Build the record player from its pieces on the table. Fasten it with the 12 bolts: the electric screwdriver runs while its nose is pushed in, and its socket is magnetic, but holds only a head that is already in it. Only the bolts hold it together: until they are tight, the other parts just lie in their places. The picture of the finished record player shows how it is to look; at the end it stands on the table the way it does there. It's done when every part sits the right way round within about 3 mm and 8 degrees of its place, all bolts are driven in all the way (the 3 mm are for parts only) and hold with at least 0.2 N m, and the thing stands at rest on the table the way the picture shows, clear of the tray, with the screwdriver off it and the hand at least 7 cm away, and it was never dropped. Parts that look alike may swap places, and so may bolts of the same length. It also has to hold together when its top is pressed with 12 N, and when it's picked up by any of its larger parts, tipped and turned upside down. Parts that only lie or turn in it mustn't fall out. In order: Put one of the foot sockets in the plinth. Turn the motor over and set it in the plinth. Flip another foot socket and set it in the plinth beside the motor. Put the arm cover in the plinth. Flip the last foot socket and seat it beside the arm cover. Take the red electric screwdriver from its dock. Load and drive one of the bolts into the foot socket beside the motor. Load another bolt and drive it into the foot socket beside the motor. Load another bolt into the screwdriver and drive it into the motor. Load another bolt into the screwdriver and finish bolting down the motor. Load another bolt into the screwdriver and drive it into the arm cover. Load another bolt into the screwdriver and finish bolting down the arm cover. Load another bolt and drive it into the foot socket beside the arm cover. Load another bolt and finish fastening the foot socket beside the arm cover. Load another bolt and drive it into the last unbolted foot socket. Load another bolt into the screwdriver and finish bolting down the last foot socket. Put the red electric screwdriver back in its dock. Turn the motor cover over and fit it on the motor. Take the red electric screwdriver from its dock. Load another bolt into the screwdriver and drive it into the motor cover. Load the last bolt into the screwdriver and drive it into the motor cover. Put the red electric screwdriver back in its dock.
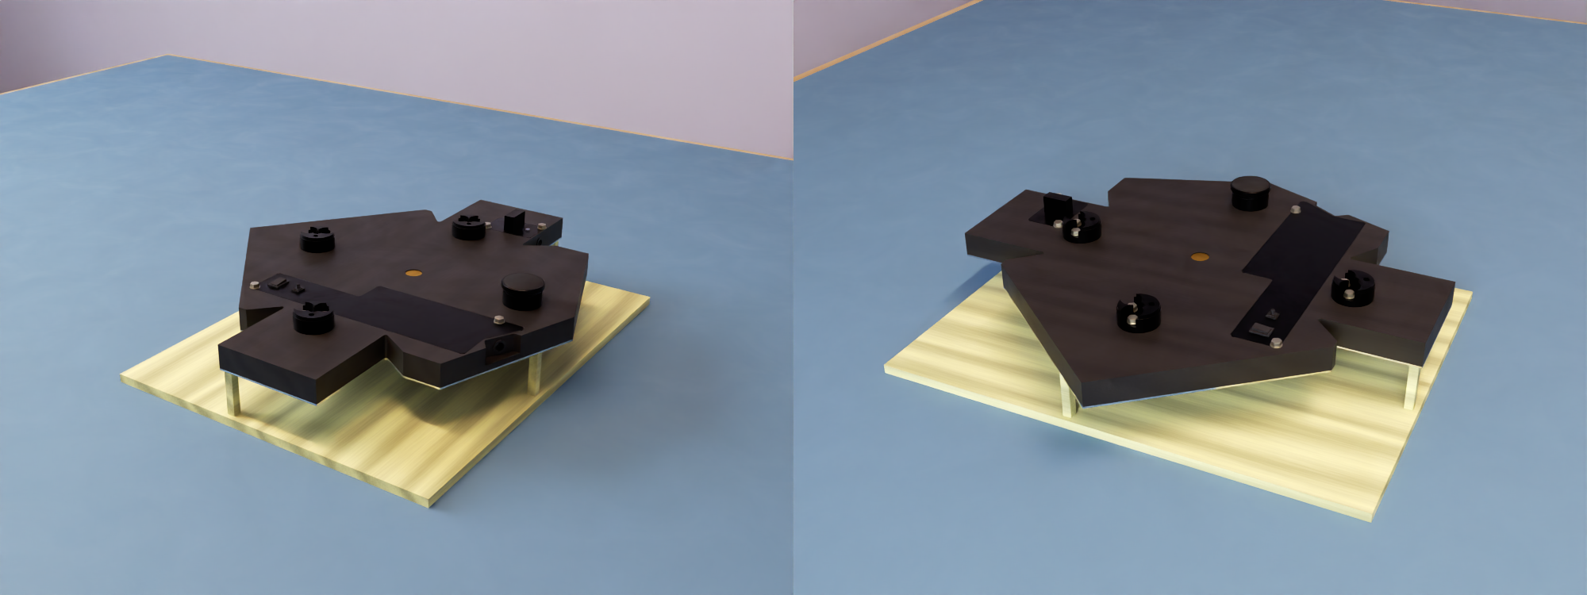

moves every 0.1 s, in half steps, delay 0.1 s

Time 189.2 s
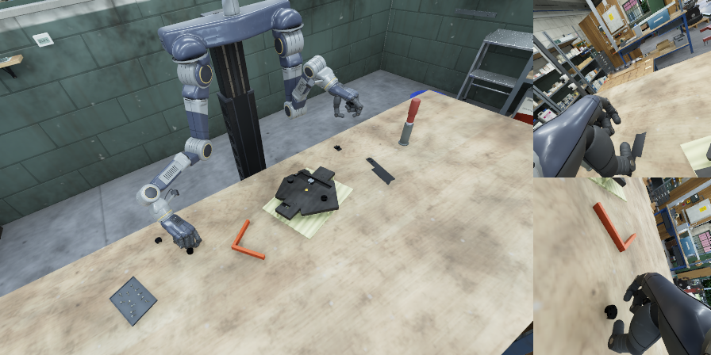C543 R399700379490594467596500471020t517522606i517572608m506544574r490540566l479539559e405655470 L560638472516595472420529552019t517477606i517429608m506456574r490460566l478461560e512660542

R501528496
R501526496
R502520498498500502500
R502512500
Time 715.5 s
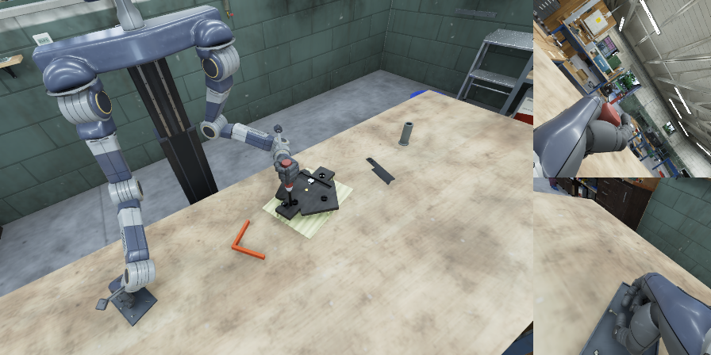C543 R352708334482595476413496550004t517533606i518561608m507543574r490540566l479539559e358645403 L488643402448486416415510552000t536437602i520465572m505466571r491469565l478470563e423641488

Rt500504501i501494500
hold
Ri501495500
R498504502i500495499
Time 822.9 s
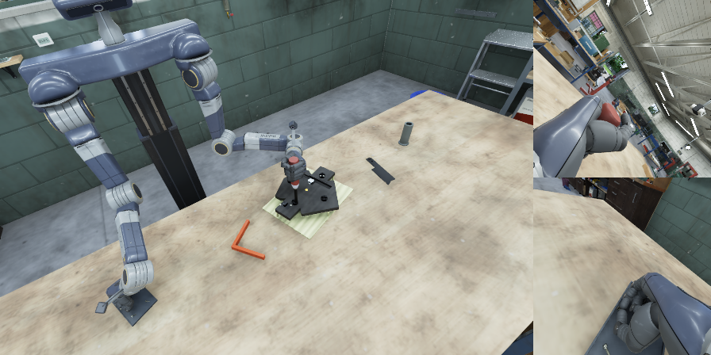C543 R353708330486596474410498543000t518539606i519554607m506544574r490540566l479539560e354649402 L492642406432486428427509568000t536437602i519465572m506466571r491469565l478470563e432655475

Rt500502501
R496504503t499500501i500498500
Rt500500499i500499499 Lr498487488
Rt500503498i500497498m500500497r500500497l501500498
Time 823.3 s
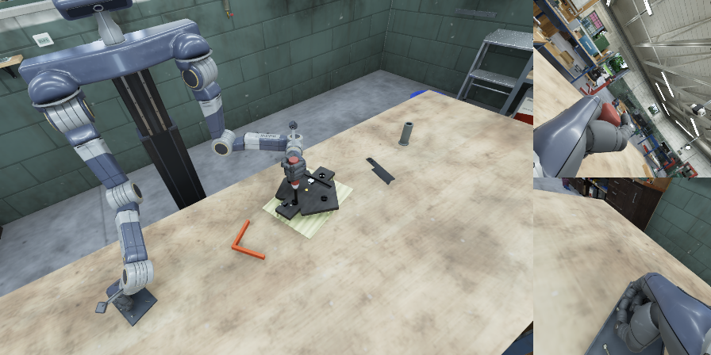C543 R353708330486596474410498543000t518539606i519552608m506544574r490540566l479539560e354649402 L492641406432486428427509568000t536437602i519465572m506466571r491469565l478470563e432655475

R498506502
Rt501504498i501496498m500500497r500500497l501500497 Li502491485
Rm500500497r500500497l501500497
Rm500500497
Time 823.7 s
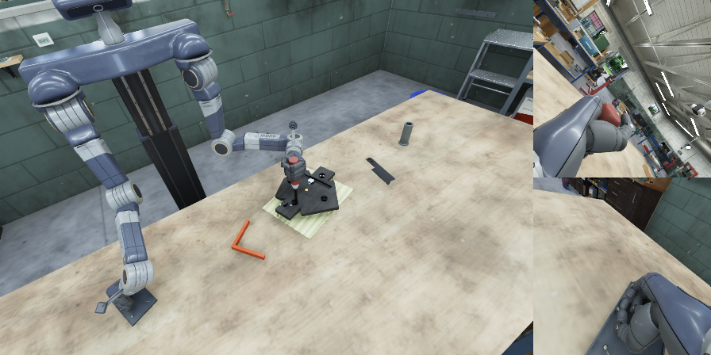C543 R353708330486596474410498543000t518539605i520552607m506544571r490540562l479539557e354649402 L492642406432486428427509568000t536437602i520465572m506466571r491469565l478470563e432655475

Rm500500497r500500497l500500498
R498502500m500500497r500500497l500500498
R498498502m500500497l500500498
R498490502m500500497r500501497l500501498
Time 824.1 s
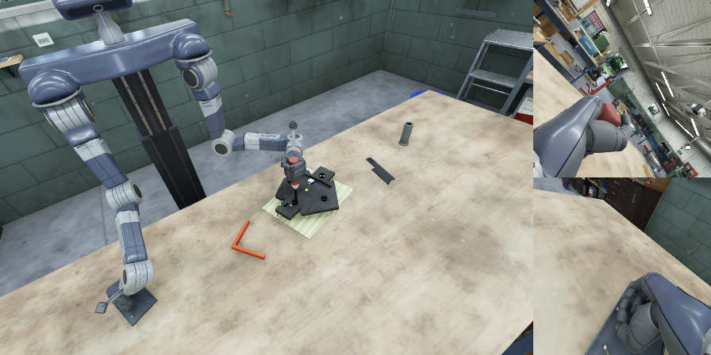C543 R353708331486596474410498543000t518539605i520552607m506544567r490540559l479539554e354649402 L492642406432486428427509568000t536437602i520465572m506466571r491469565l478470563e432655475

R498486502t500504498m500500497l500501498
R500486502m500500497
Rm500501498r500501499l500501499
hold
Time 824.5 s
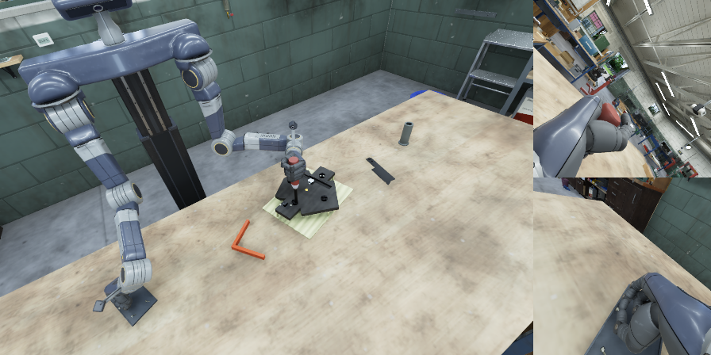C543 R352706331486596474410498543000t518539605i520552607m506544563r490541557l479540552e354650402 L492642406432486428427509568000t536437602i520465572m506466571r491469565l478470563e432655475

R500498500r500501499l500501499 Li501491485
Rr499501499l500501499
hold
Rr499502499
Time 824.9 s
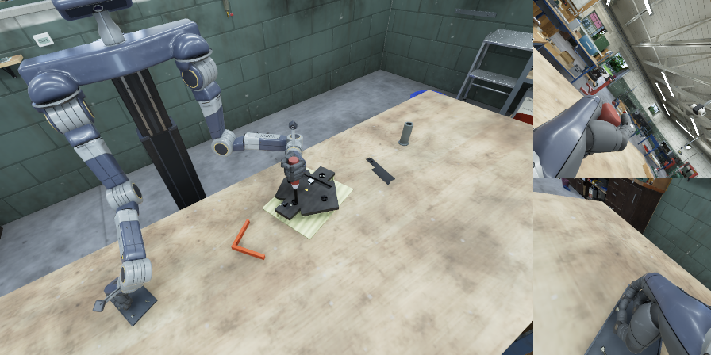C543 R352705331486596474410498543000t518539605i520552607m506545563r490542556l478541551e354649402 L492642406432486428427509568000t536437602i519465572m506466571r491469565l478470563e432655475

hold
Ll499491485
hold
hold
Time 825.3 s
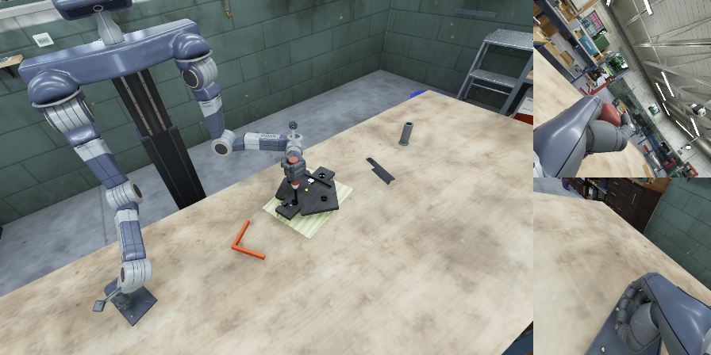C543 R352705331486596474410498543000t518539605i520552607m506545563r489543556l478542551e354649402 L492642406432486428427509568000t536437602i519465572m506466571r491469565l478470563e432655475

hold
hold
Ll500491485
hold
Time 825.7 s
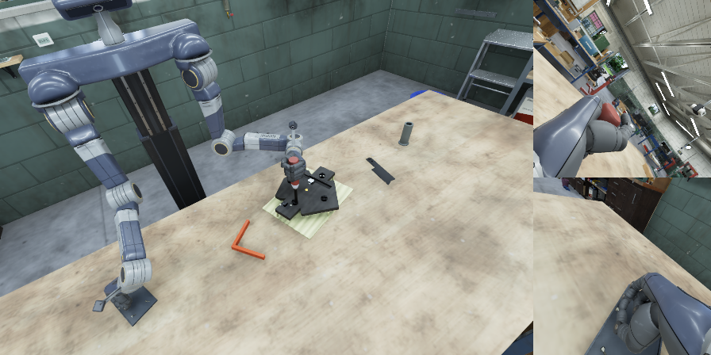C543 R352705331486596474410498543000t518539605i520552607m506545563r489543556l478542551e354649402 L492642406432486428427509568000t536437602i519465572m506466571r491469565l478470563e432655475

hold
hold
Ll501490485
hold
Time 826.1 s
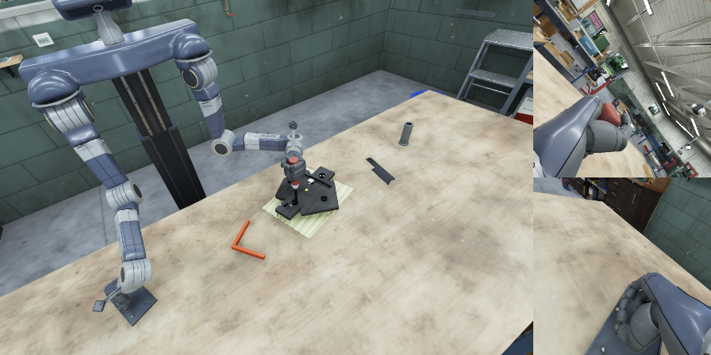C543 R352705331486596474410498543000t518539605i520552607m506545563r489543556l478542551e354649402 L492642406432486428427509568000t536437602i519465572m506466571r491469565l478470563e432655475

hold
hold
hold
hold
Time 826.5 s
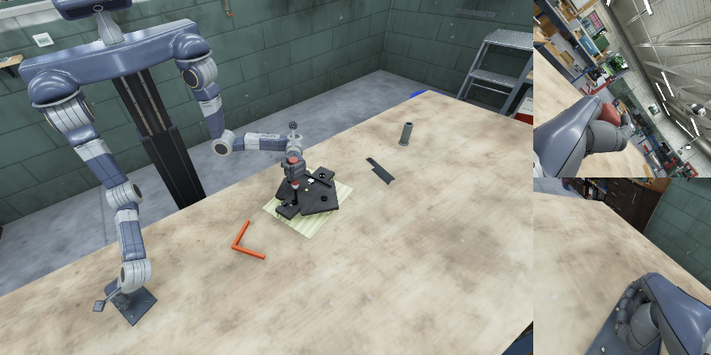C543 R352705331486596474410498543000t518539605i520552607m506545563r489543556l478542551e354649402 L492642406432486428427509568000t536437602i519465572m506466571r491469565l479470563e432655475

Li502491485
hold
hold
Lr499487487l500491485
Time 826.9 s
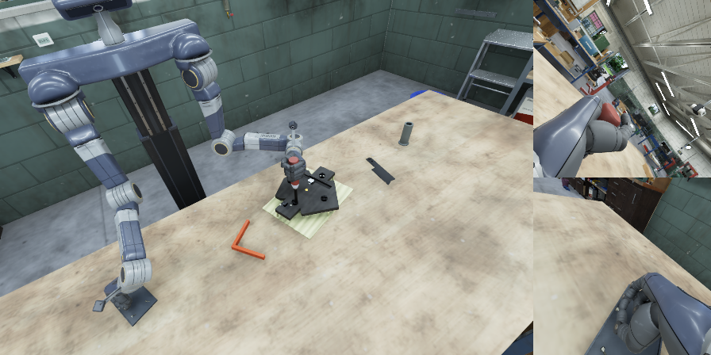C543 R352705331486596474410498543000t518539605i520552607m506545563r489543556l478542551e354649402 L492642406432486428427509568000t536437602i520465572m506466571r491469565l479470563e432655475

hold
hold
hold
Rt501504498
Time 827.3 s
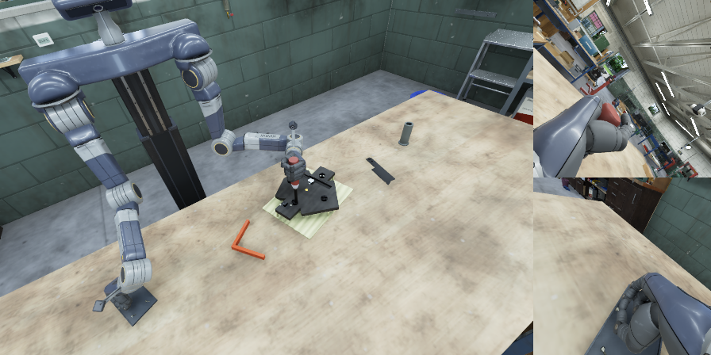C543 R352705331486596474410498543000t518539605i520552607m506545563r489543556l478542551e354649402 L492642406432486428427509568000t536437602i520465572m506466571r491470565l479470563e432655475

Lr499487488
hold
hold
hold
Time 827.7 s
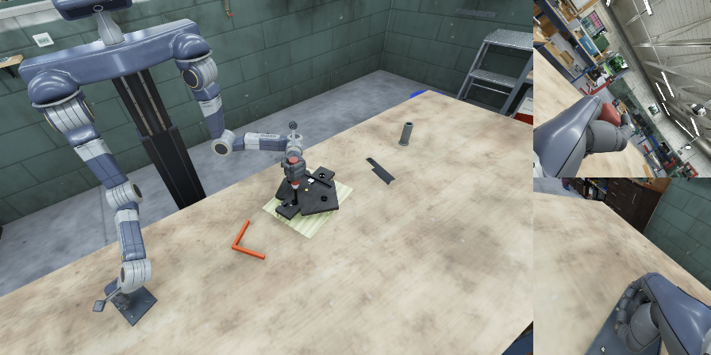C543 R352705331486596474410498543000t518539605i520552607m506545563r489543556l478542551e354649402 L492642406432486428427509568000t536437602i520465572m506466571r491470565l479470563e432655475

Li501491485r498487488
hold
hold
hold
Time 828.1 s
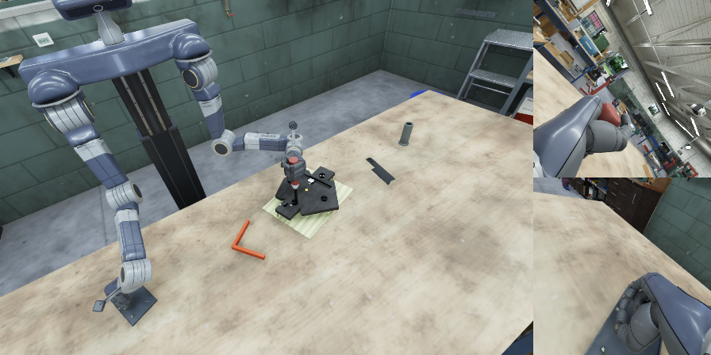C543 R352705331486596474410498543000t518539605i520552607m506545563r489543556l478542551e354649402 L492642406432486428427509568000t536437602i519465572m506466571r491470565l479470563e432655475

hold
hold
hold
hold
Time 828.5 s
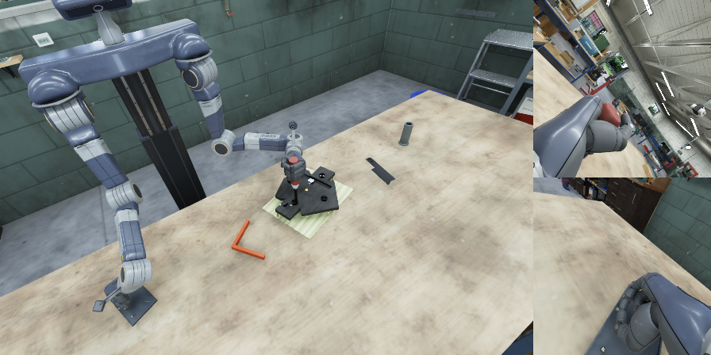C543 R352705331486596474410498543000t518539605i520552607m506545563r489543556l478542551e354649402 L492642406432486428427509568000t536437602i519465572m506466571r491470565l479470563e432655475

Ll499491485
hold
hold
hold
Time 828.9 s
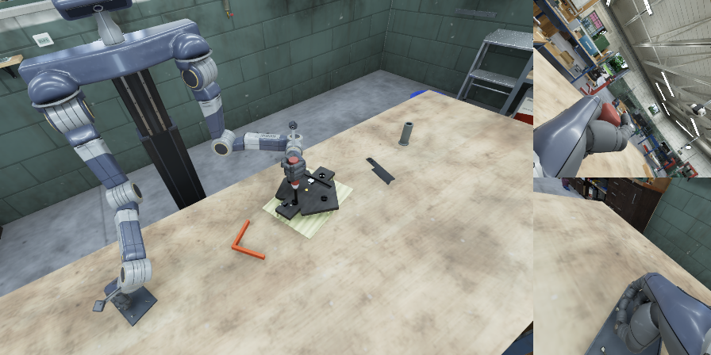C543 R352705331486596474410498543000t518539605i520552607m506545563r489543556l478542551e354649402 L492642406432486428427509568000t536437602i519465572m506466571r491470565l478470563e432655475

hold
Ll500490486
hold
hold
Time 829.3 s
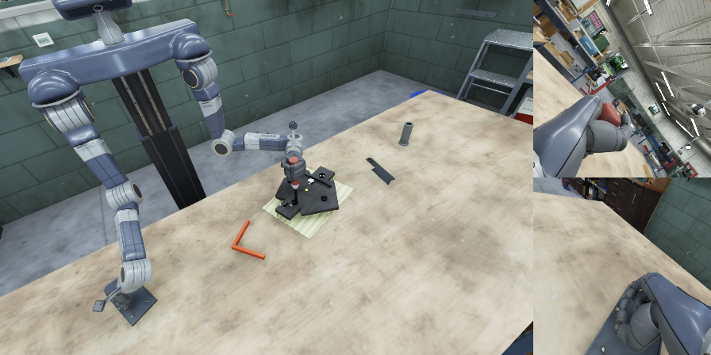C543 R352705331486596474410498543000t518539605i520552607m506545563r489543556l478542551e354649402 L492642406432486428427509568000t536437602i519465572m506466571r491470565l478470563e432655475

hold
hold
Ll500491485
hold
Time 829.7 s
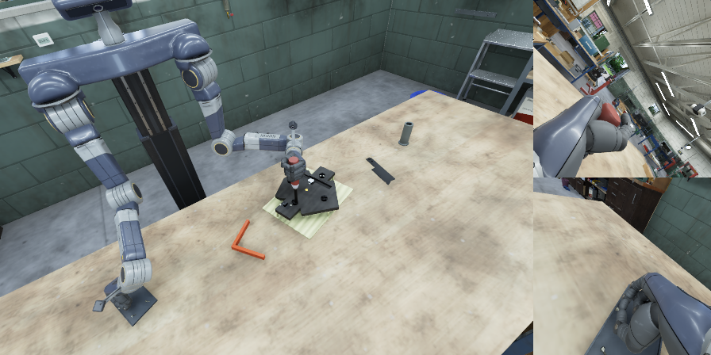C543 R352705331486596474410498543000t518539605i520552607m506545563r489543556l478542551e354649402 L492642406432486428427509568000t536437602i519465572m506466571r491469565l478470563e432655475

hold
hold
hold
hold
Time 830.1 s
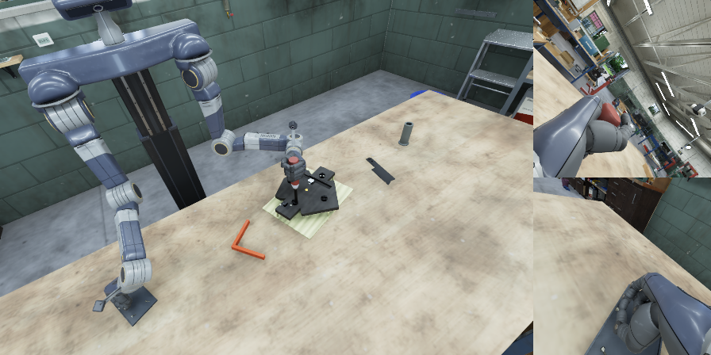C543 R352705331486596474410498543000t518539605i520552607m506545563r489543556l478542551e354649402 L492642406432486428427509568000t536437602i519465572m506466571r491469565l478470563e432655475

hold
hold
Ll501490485
hold
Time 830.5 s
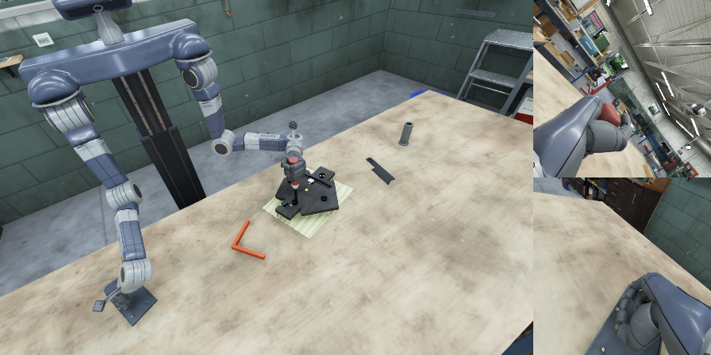C543 R352705331486596474410498543000t518539605i520552607m506545563r489543556l478542551e354649402 L492642406432486428427509568000t536437602i519465572m506466571r491469565l478470563e432655475

hold
Li502491485
Lr498487489
Ll500491485
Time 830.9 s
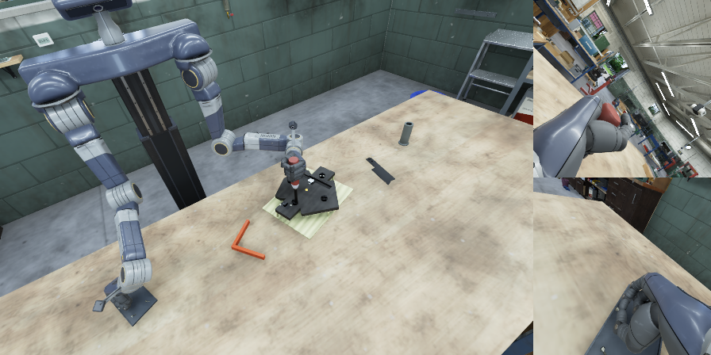C543 R352705331486596474410498543000t518539605i520552607m506545563r489543556l478542551e354649402 L492642406432486428427509568000t536437602i520465572m506466571r491469565l479470563e432655475

hold
hold
hold
Lm499488488r499487488
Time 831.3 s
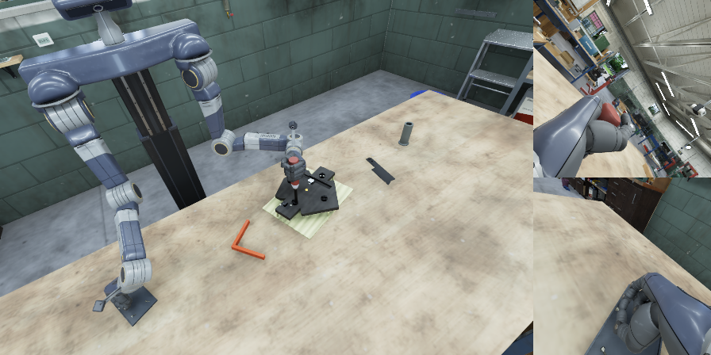C543 R352705331486596474410498543000t518539605i520552607m506545563r489543556l478542551e354649402 L492642406432486428427509568000t536437602i520465572m506466571r491469566l479470563e432655475

hold
hold
hold
hold
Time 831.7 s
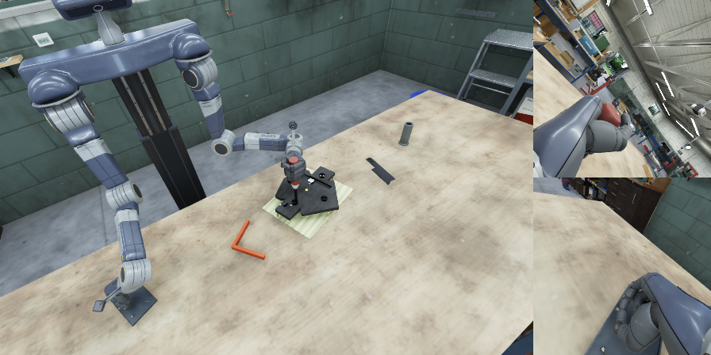C543 R352705331486596474410498543000t518539605i520552607m506545563r489543556l478542551e354649402 L492642406432486428427509568000t536437602i520465572m505466571r491469565l479470563e432655475

R500498500
R500488502 L500506502
R501476504 L498500502
R505468503496494501500 L498490500500500502500m500488488
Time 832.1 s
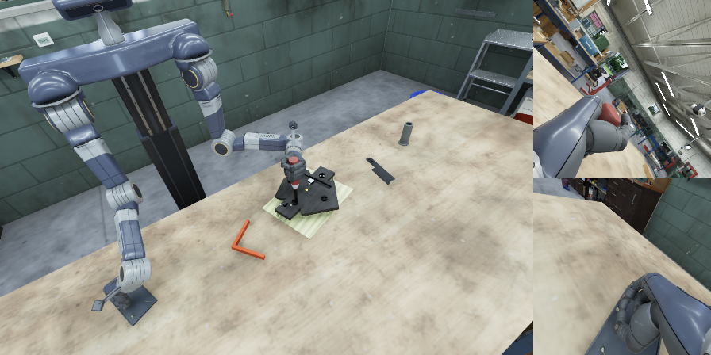C543 R353703331486596474410498543000t518539605i520552607m506545563r489543556l478542551e354650403 L491641406432486428427509568000t536437602i520465572m505466571r491469565l479470563e432655476

R509464505492490501500 L496478501i501491485
R507462509490484501500 L491460495499502504500l500491484
R508464513486476504500 L482446488499502508500
R509472517484472504500 L466450473499506518500
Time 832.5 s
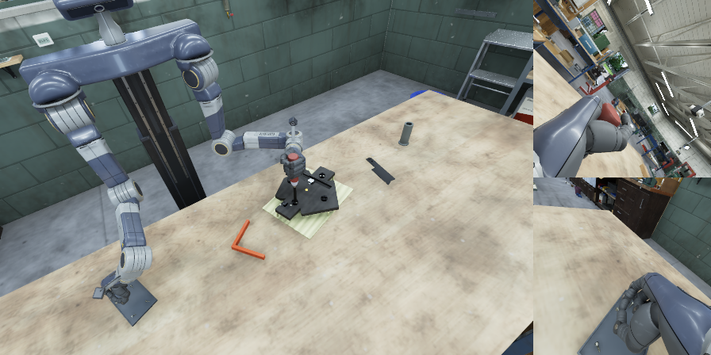C543 R355695332488593465405499531000t518539605i520552607m506545563r489543556l478542551e350652409 L490634404432484429427507568000t536437602i519465572m505466571r491469565l478470563e431655476

R511478517482472503500 L451458459498508529500
R513480516482470503500 L440468446499510535500
R513482516481470505500 L432476437498512539500
R513482516481470505500 L430480434498514541500
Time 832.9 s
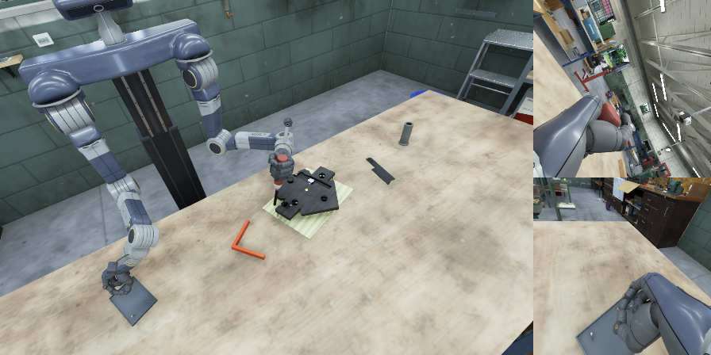C543 R358690335495587451400500509000t518539605i520552607m506545563r489543556l478542551e342655419 L478626393433465435434490574000t536437602i519465572m505466571r491469565l478470563e425655479

R512480514482470503500 L428480434498514543500
R512478514482470503500 L426480434498512543500
R513480516482470503500 L426482436498512541500
R515482520482470503500 L433486443497512537500
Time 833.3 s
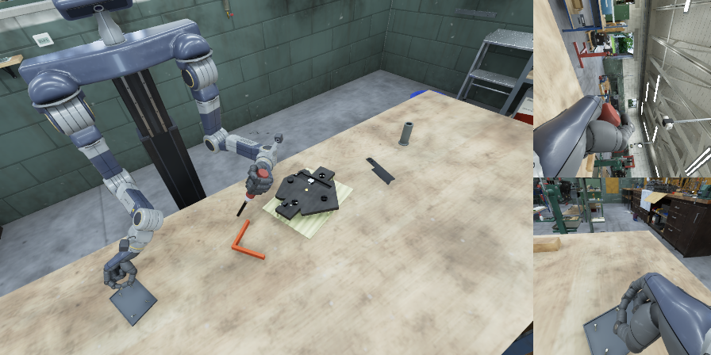C543 R362685338506580440401497486000t518539605i520552607m506545563r489543556l478542551e333655429 L462621378441443443448473581000t536437602i519465572m505466571r491469565l478470563e423655483

R517484522482470503500 L444488452498510531500
R522488525482472503500 L461492465501506522500
R528492528484476502500 L474494477502504514500
R531494534484478502500 L488496490501502506500
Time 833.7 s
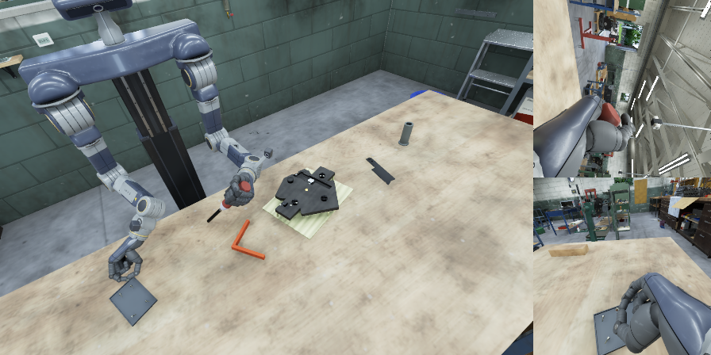C543 R367682343518572433406492467000t518539605i520552607m506545563r489543556l478542551e325654436 L453619370450432447459465584000t536437602i519465572m505466571r491469565l478470563e424655484

R536496537486478502500
R536500537486478504500
R536502537486480504500
R538504537488480502500 L498496502i502491485r498488488
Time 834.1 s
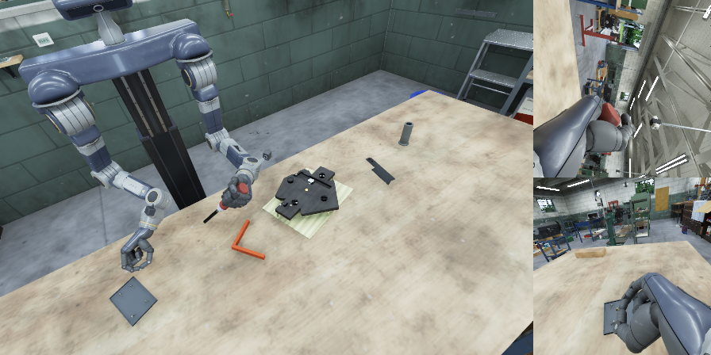C543 R376682350527565429413485453000t518539605i520552607m506545563r489543556l478542551e319652438 L453619369450432447459465584000t536437602i519465572m505466571r491469565l478470563e424655483

R540504537488478502500 Lm500488488
R540502539488478502500
R540500539488480502500
R540502537486480502500
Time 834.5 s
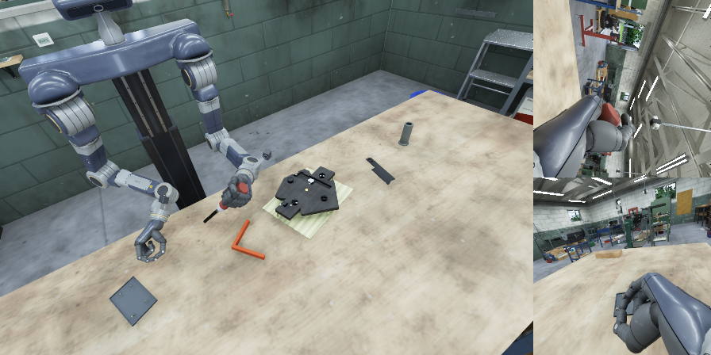C543 R385682358538559429422479441000t518539605i520552607m506545563r489543556l478542551e315651438 L453619369450432447459465584000t536437602i520465572m505466571r491470565l478470563e424655483

R541502534486480502500
R542500536488478502500
R542496536488478502500
R542500538488480502500
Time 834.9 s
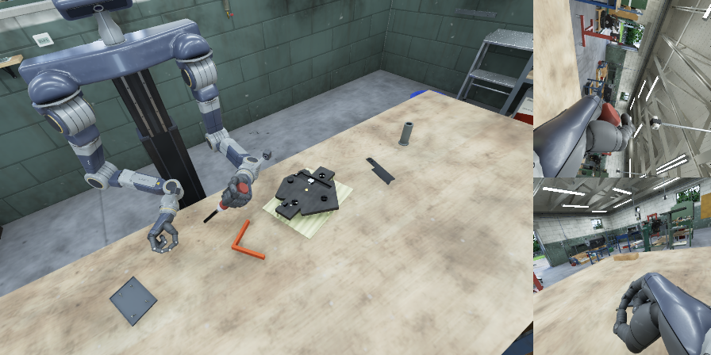C543 R395682366548553430433471432000t518539605i520552607m506545563r489543556l478542551e314651436 L453619369450432447459465584000t536437602i520465572m505466571r491470565l478470563e424655483

R542502536488480502500 L498498502500500502500
R539502535486478502500
R539502535488478502500
R535500529490482501500 Lr499487488
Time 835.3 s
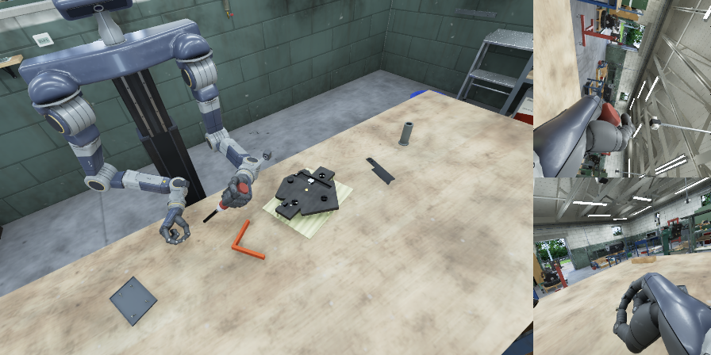C543 R405682374558548434444464425000t518539605i520552607m506545563r489543556l478542551e316652433 L453619370451431447459464584000t536437602i520465572m505466571r491470565l478470563e424655484

R530498524490484501500
R523498519492488501500
R512498514496492501500
R505498507
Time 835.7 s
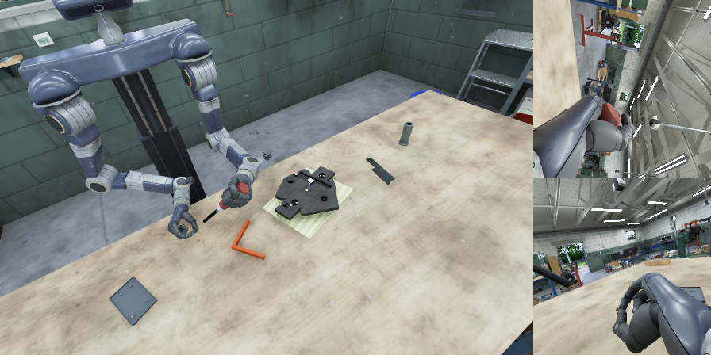C543 R410682378563545437452459423000t518539605i520552607m506545563r489543556l478542551e317652432 L453619370451431447459464584000t536437602i520465572m505466571r491469565l478470563e424655484

hold
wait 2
Rt501505498
hold
hold
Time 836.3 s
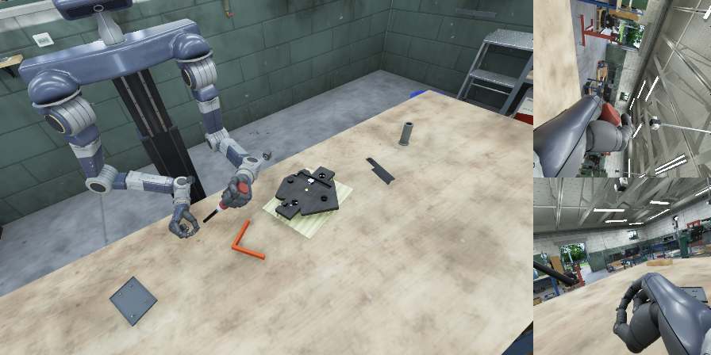C543 R410682378564545437452459422000t518539606i520552607m506545563r489543556l478542551e317652432 L453619370450431447459464584000t536437602i520465572m505466571r491469565l478470563e424655484

Ri500497498
hold
hold
hold
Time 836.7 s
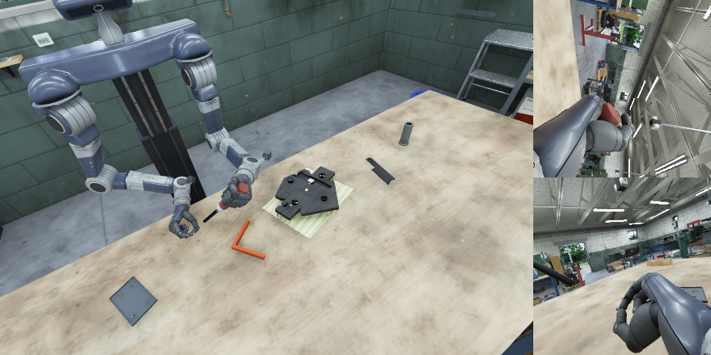C543 R410682378564545437452459422000t518540606i519552607m506545563r489543556l478542551e317652432 L453619370450431447459464584000t536437602i520465572m505466571r491469565l478470563e424655484

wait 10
Li501490485
hold
hold
hold
hold
hold
R502494502
R508488503500498502500
R521478503500496502500
R533468503502494502500
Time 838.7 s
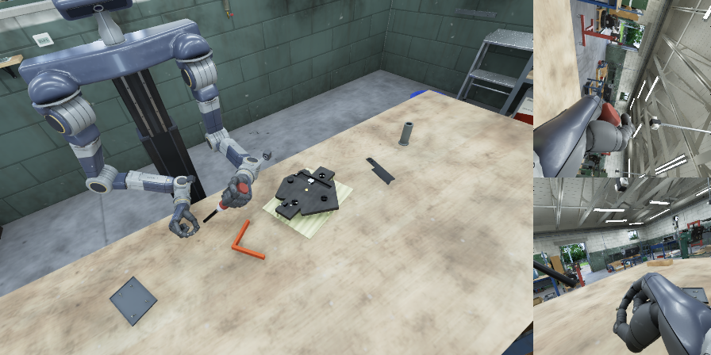C543 R412680378564546438453459422000t518540606i519552607m506545563r489543556l478542551e318653431 L453619370450431447459464584000t536437602i519465572m505466571r491469565l478470563e424655484

R537460503503494504500
R536456501503492504500
R533460501502494502500
R525468502502496502500 Lr498487489
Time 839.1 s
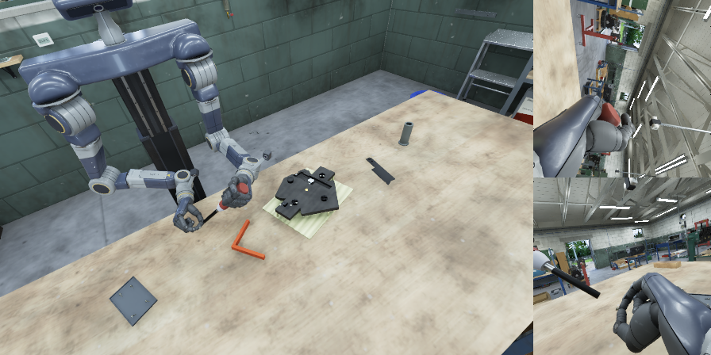C543 R420672379566548442458459419000t518540606i519552607m506545563r489543556l478542551e321654430 L453619370451431447459464584000t536437602i519465572m505466571r491469565l478470563e424655484

R515478504
R506486501
R502492502
hold
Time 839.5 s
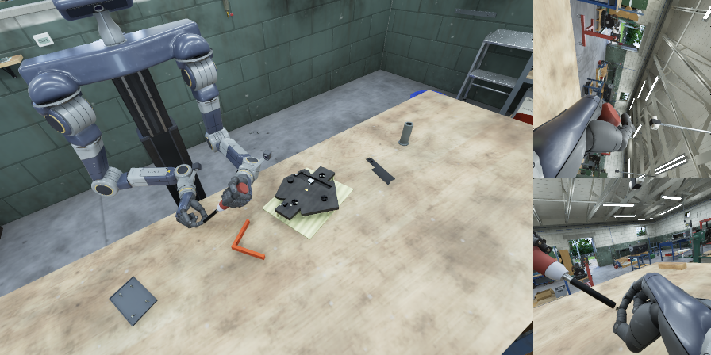C543 R423668379566549443459460418000t518540606i519552607m506545563r489543556l478542551e323654429 L453619370450431447459464584000t536437602i519465572m505466571r491469565l478470563e424655484

Li502491485
hold
hold
Lr499487488
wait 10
Rt500504497
hold
hold
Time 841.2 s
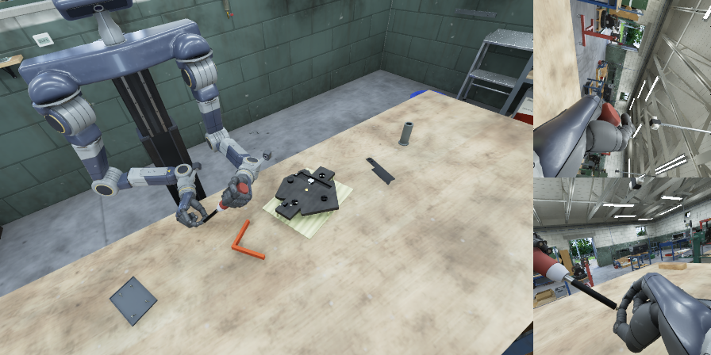C543 R424668379566549443459460418000t518539606i519552607m506545563r489543556l478542551e323654429 L453619370450431447459464584000t536437602i520465572m505466571r491469565l478470563e424655484

hold
R498498500
hold
R500496500
R500496500
hold
